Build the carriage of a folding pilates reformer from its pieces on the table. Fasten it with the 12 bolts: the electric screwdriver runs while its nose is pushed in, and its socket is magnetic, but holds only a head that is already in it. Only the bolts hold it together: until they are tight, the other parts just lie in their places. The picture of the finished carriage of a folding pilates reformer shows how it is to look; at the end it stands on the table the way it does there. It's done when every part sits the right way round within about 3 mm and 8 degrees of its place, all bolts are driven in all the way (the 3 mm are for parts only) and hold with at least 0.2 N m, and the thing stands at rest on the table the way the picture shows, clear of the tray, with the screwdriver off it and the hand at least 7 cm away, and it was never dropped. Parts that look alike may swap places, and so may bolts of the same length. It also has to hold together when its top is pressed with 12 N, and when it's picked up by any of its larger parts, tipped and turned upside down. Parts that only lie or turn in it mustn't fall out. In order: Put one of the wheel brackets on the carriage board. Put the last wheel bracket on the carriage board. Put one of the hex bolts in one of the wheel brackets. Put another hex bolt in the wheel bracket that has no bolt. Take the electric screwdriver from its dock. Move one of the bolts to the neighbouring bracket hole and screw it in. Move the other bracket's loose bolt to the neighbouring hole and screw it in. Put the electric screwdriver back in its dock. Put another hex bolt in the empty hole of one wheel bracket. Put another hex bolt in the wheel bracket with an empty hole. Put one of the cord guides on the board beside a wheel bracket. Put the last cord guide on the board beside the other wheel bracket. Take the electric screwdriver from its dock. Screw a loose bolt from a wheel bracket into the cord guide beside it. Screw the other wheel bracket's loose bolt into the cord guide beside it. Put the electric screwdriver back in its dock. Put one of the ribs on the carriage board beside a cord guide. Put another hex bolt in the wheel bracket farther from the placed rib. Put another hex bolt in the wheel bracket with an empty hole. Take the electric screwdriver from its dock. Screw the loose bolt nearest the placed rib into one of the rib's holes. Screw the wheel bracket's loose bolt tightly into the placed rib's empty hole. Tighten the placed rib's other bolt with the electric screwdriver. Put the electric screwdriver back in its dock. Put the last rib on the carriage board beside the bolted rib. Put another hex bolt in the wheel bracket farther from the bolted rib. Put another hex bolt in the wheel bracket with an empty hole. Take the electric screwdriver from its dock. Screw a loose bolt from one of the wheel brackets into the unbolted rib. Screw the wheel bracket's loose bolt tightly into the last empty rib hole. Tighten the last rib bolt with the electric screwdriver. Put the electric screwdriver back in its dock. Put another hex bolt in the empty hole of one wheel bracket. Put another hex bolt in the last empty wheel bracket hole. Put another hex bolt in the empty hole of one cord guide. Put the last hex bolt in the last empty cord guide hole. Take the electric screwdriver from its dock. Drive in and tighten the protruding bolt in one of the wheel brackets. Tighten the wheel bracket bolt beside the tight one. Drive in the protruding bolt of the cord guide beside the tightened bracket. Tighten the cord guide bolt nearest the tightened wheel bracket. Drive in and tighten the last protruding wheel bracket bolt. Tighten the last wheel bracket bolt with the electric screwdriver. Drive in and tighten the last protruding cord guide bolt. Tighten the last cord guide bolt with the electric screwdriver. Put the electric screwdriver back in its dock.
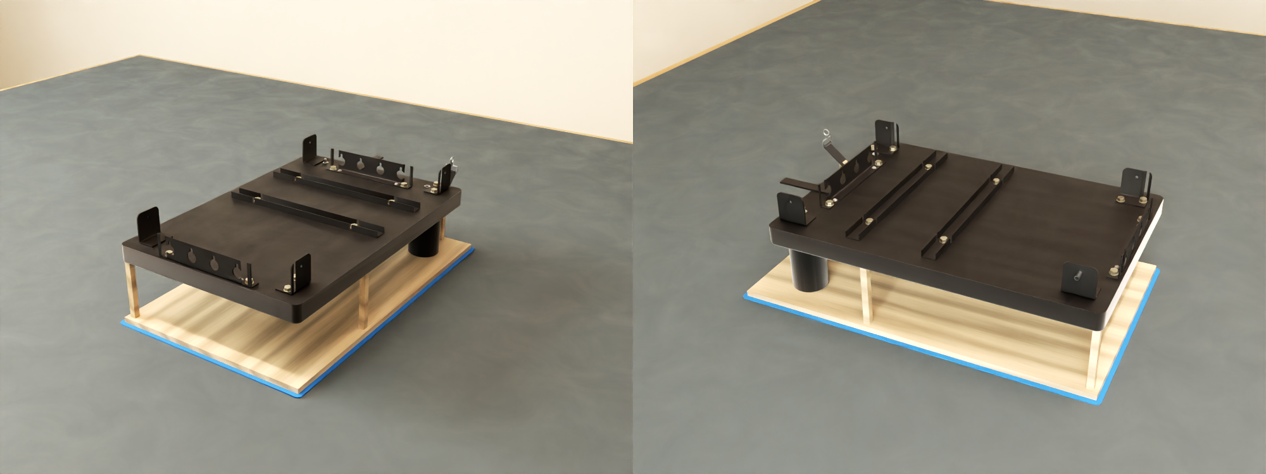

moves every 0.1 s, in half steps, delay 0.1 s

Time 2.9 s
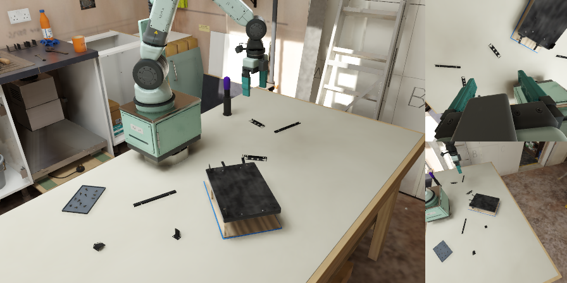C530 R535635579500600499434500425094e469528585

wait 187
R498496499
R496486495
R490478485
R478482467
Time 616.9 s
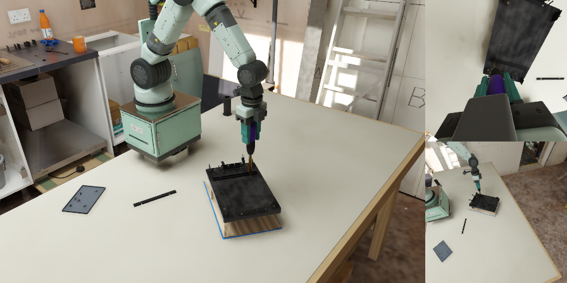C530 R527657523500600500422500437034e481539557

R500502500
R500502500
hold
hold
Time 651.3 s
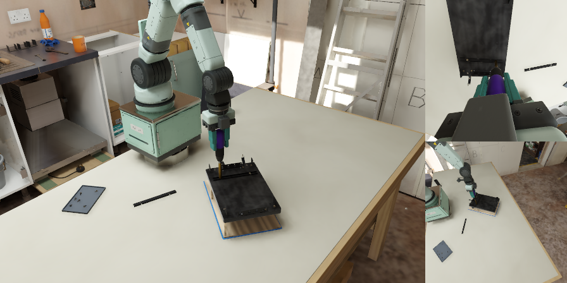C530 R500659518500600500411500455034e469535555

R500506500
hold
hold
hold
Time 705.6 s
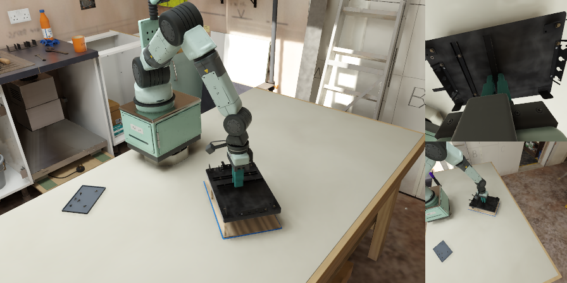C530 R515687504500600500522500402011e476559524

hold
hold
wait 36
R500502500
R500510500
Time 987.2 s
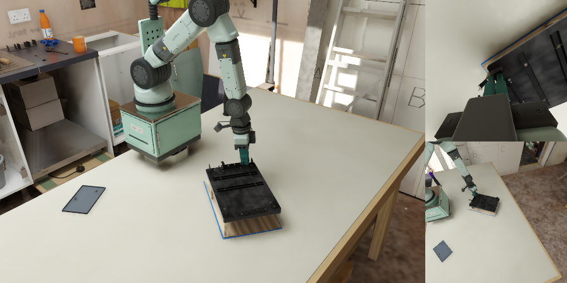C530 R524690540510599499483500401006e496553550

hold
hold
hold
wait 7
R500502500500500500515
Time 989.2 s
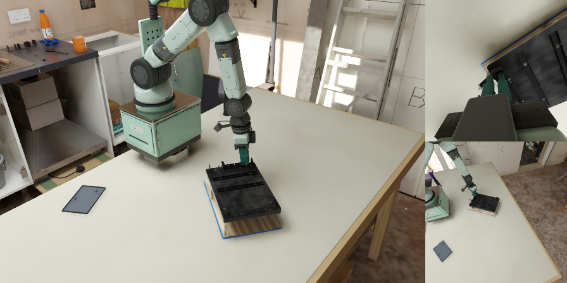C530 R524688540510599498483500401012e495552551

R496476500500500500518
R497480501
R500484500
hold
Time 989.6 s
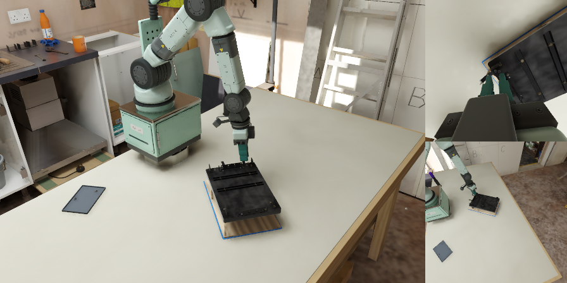C530 R523684540510599498483500401029e492549552

hold
R500500500
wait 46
R498492499500498500500
R495474497
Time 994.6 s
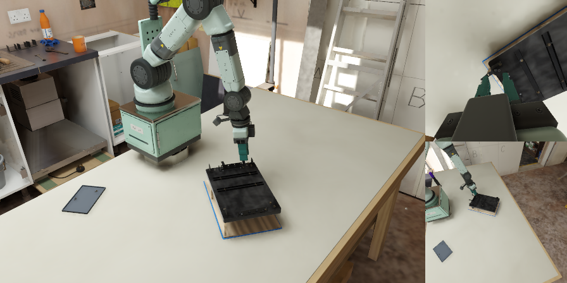C530 R523683540510599498483500401030e491548552

R484456491500496500500
R463446476500492500500
R442450465500488500500
R423462454499484502500
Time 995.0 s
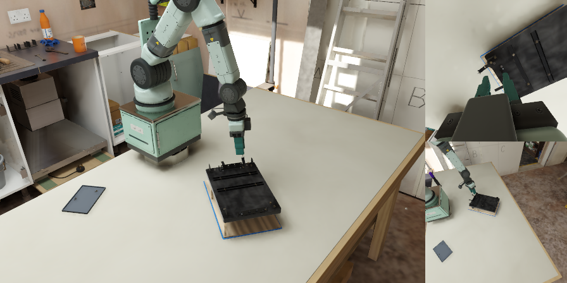C530 R516673536511599499489500401030e479540552

R409478450497480501503
R402490449497480501500
R403498452497480501500
R399504454497478501496
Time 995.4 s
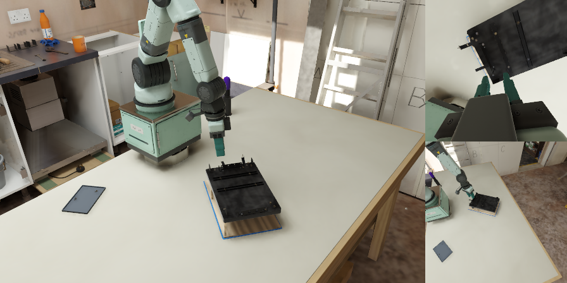C530 R496670525510599498503498400033e463537545

R398510460499476502500
R395514463498476503500
R393516469497476505500
R393518474496476507500
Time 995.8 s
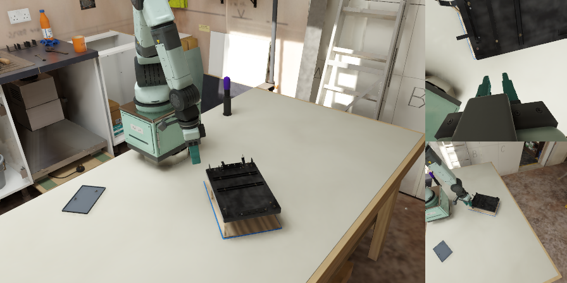C530 R475673517509600498521496402028e448538538

R393520478498478508500
R393522483498478508500
R390522488497478510500
R391524493497480510500
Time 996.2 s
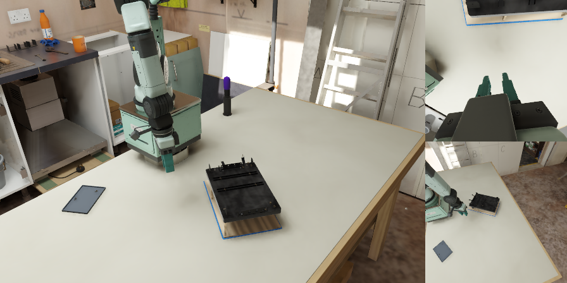C530 R452677513504600497537496407028e438540534

R391526498497482510500
R390526504499486511500
R391526509499488511500
R391528514498492508500
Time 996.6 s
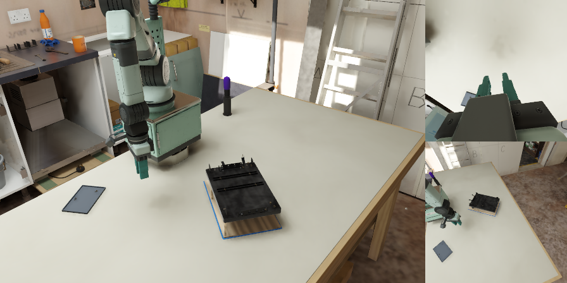C530 R429683513497600496548498412028e431544530

R395528518498496508500
R393528522498500508500
R398528525498500508500
R400532530499500506500
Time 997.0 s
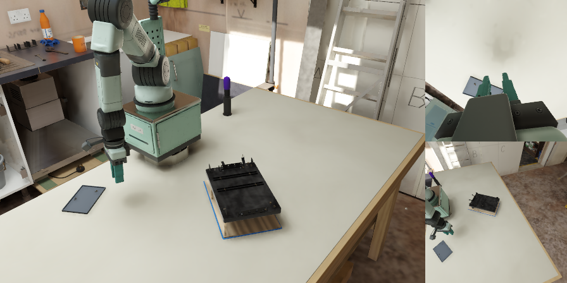C530 R404690518492600495549499413028e425550524

R402536534500500504500
R411538535
R428542530
R448546523
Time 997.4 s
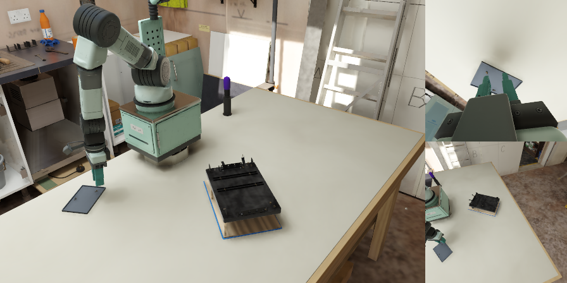C530 R388697524492600495549500413028e415560518

R465546517
R484538507
R495526501
R500512500
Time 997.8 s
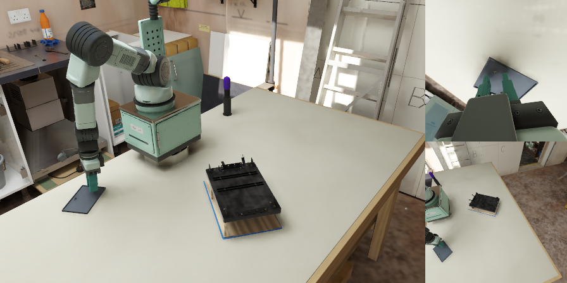C530 R384705526491600495549500413028e412570512

R500504500
hold
hold
Re527512485
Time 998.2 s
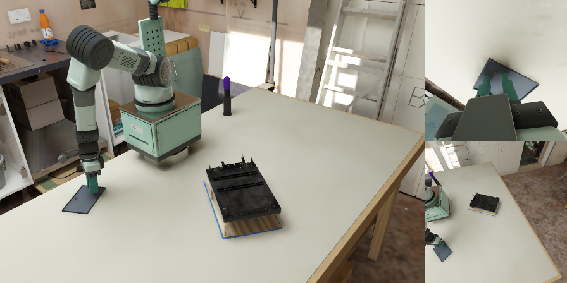C530 R384706526491599495549500413028e412571512

hold
hold
hold
hold
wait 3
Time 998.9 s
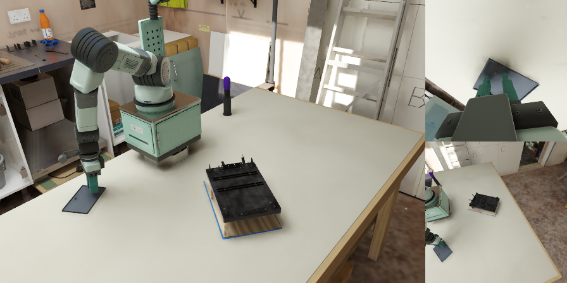C530 R384706526491599495549500413028e415572510

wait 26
R500500500500500500484
R500504500
R500506500
R500508500
R500508500
R499508502
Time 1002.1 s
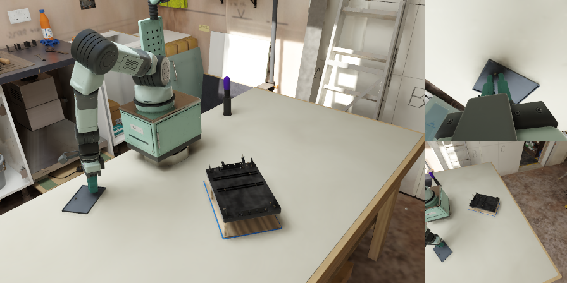C530 R384707526491599495549500413012e415574509

R500506500
R500506500
hold
R500502500
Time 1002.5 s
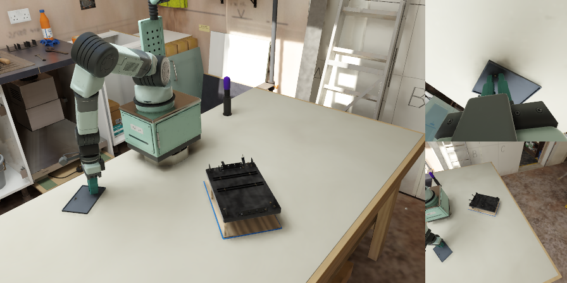C530 R384708527491599495549500413012e416576508

hold
R500502500
hold
hold
hold
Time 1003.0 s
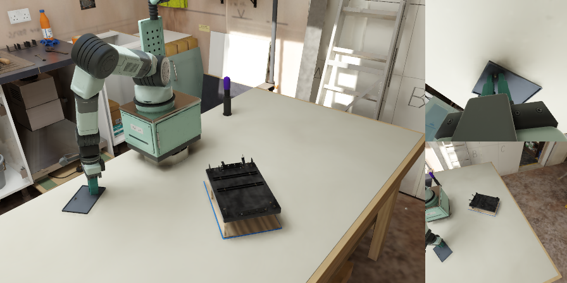C530 R384709527491599495549500413012e416576508

Re513506494
hold
R500500500
hold
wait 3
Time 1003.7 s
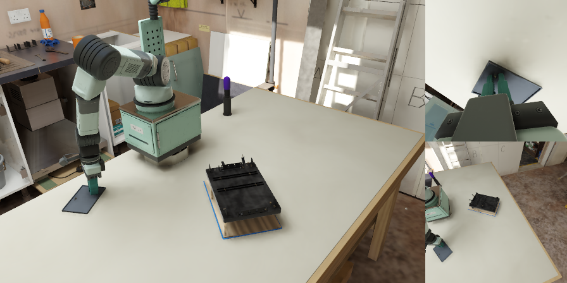C530 R384709526491599495549500413012e417577507

R500500500500500500488
hold
hold
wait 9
R500496500
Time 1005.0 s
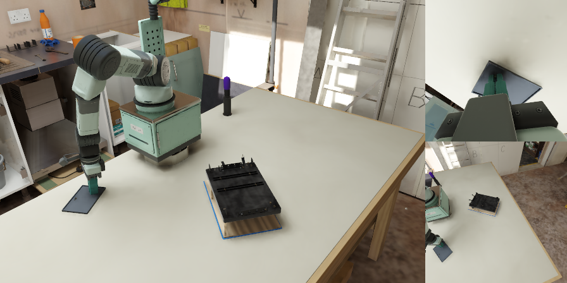C530 R384709526491599495549500413006e417577507

R500494500500504500500
R497494501500518500500
R496494502500534500500
R496496502500550500500
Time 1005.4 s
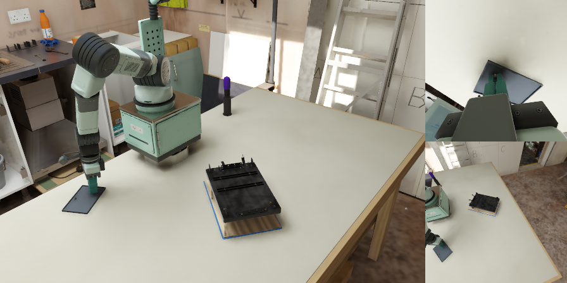C530 R383707527491599496538500407006e415574509

R496498502500560500500
R495498501500570500500
R495498501500576500500
R496500502500578500500
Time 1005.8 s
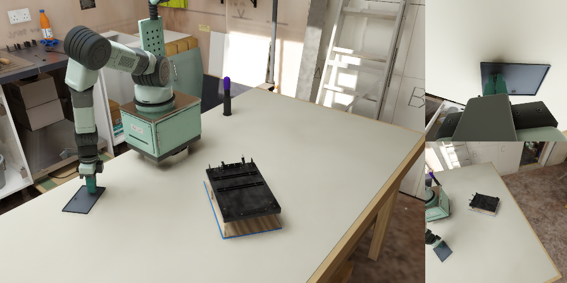C530 R382707527490599501490500401006e408570514

R499500502500576500500
R501502503500570500500
R502502501501564498500
R502504501501550498500
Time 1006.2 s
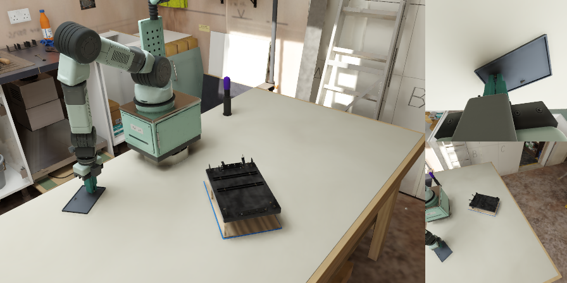C530 R382707527492599506442500419006e400568519

R500504500500536500500
R500504500500520500500
hold
hold
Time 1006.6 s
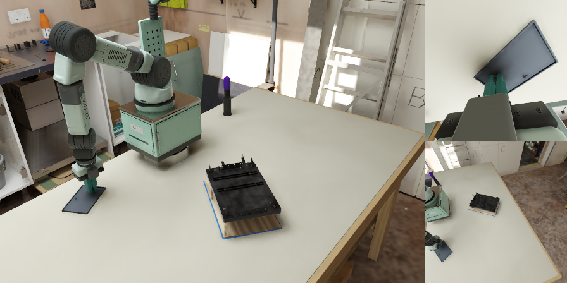C530 R382708527493599507429500430006e397569520

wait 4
R500502500
hold
R499504502
R499502502500500500514
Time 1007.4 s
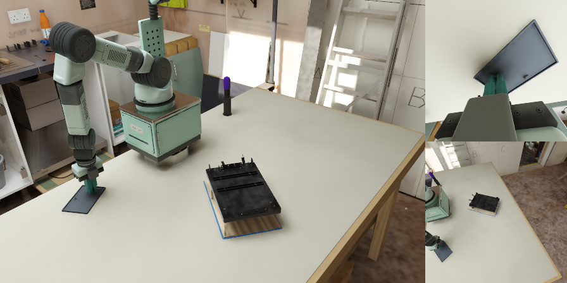C530 R382708527493599507429500430006e397569520

R500502500500500500506
hold
hold
hold
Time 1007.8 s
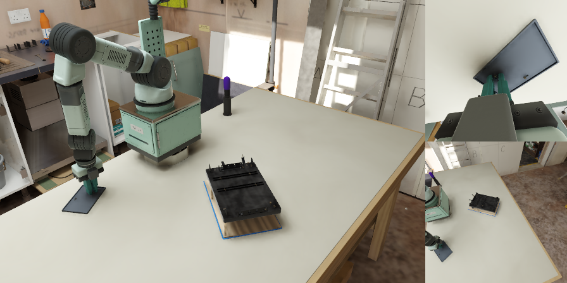C530 R382709528493599507429500430012e397569520

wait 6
R500498500502500504500
R500494500508500509500
R502492501519500515500
R500490500527500522500
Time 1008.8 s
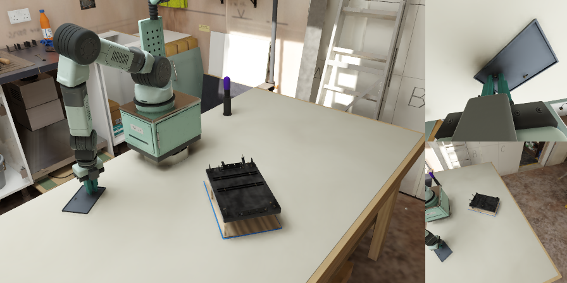C530 R382707528485598516429501430012e405570515

R500490500532500529500
R501488498537500537500
R501486498540500539500
R502486497542500540500
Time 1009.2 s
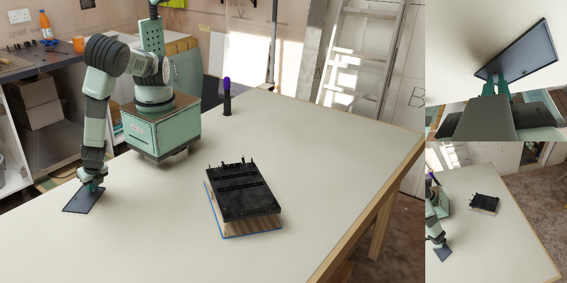C530 R382705528464586537429501430012e432578504

R502488497542500540516
R504490498542500540500
R504492498538500538500
R504496498536500534500
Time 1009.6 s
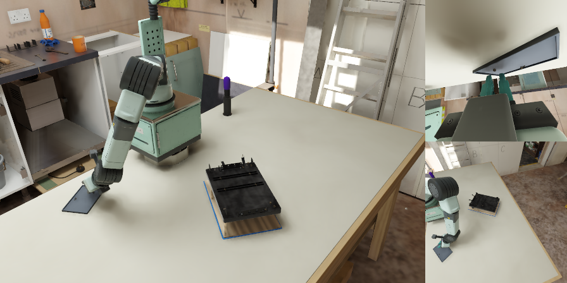C530 R383703527442555560428500430028e451595499

R504498498533500530500
R501498498526500527500
R501498498516500516500
R500500500509500508500
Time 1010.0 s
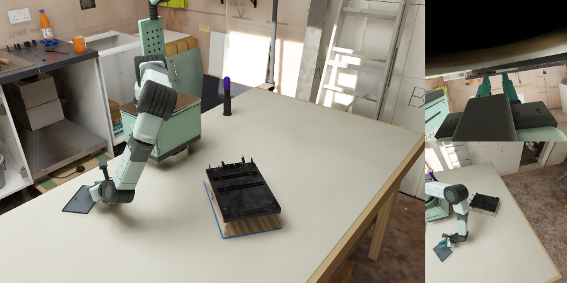C530 R383702526435536567428500430028e457609498

hold
hold
R500500500
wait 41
R500500500499500502484
R500502500500498500500
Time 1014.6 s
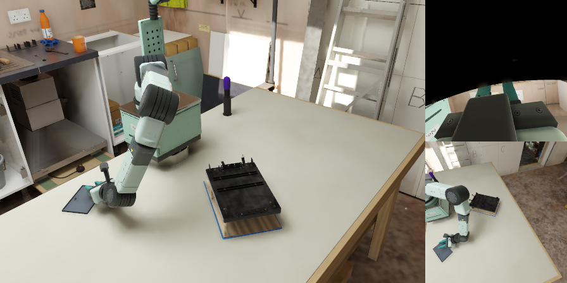C530 R383702526434534567428500430028e458610498

R499506502500494500500
R499508502
R500508500
R501508498
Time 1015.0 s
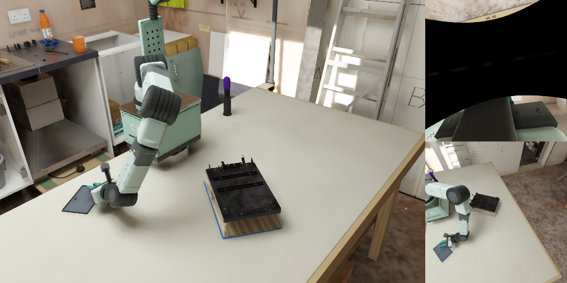C530 R383704527433534566430500428012e459611498

R500508500
R500506500
R500504500
R500504500
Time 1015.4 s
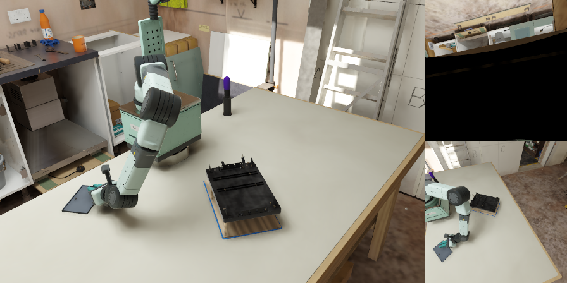C530 R383705527433534566430500428012e459613498

hold
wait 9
R500500500500500500488
hold
hold
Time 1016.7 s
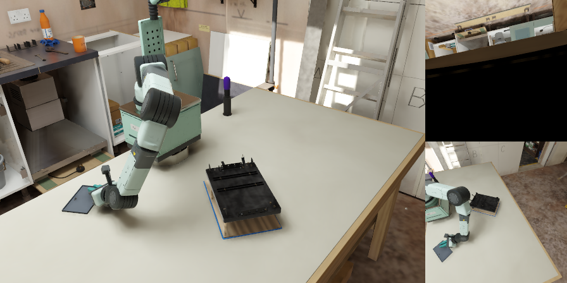C530 R383705527433534566430500428007e459613498

hold
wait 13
R500498500
R501480498502498497500
R506460497502496492500
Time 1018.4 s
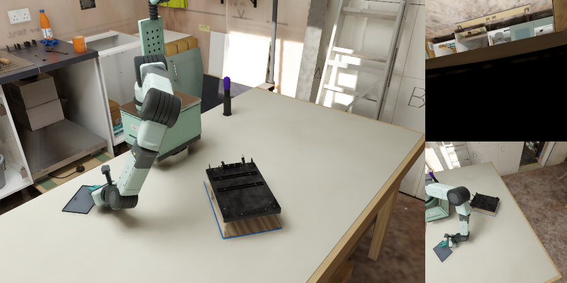C530 R383705527433534566430500428006e459611498

R530446492506492481500
R556442486513488466500
R580448481516480452500
R598456478519472442500
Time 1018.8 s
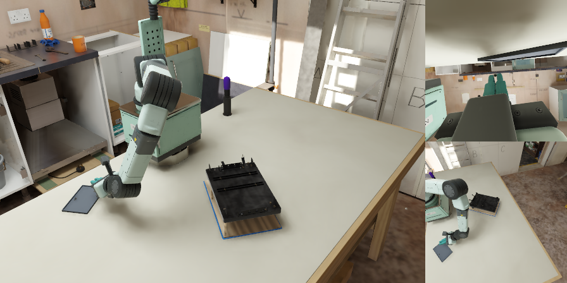C530 R391694524435542563437517424006e460591501

R608464476521466434500
R608470476522460432500
R611474478521452427500
R611476483518448428500
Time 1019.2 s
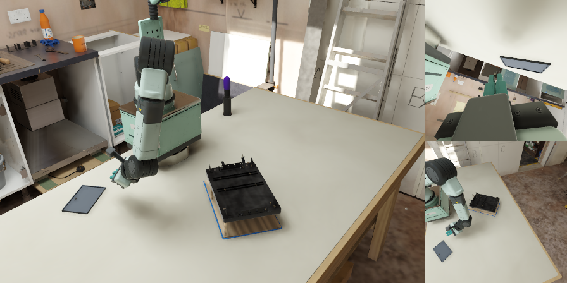C530 R414687520443562555476551417006e456570510

R611478487516444431500
R612478490514440434500
R611478492512436435500
R611478494506432437500
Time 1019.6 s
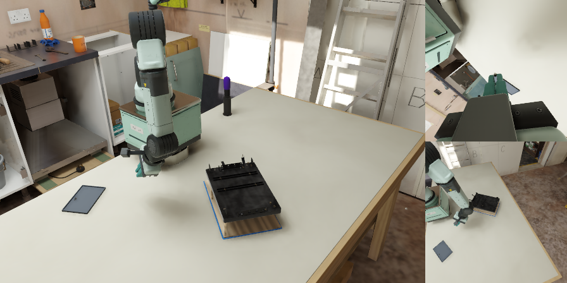C530 R440681517459582540545556431006e451556518

R614478498502428439500
R616478502499426444500
R614478505496426450500
R616478511493428455500
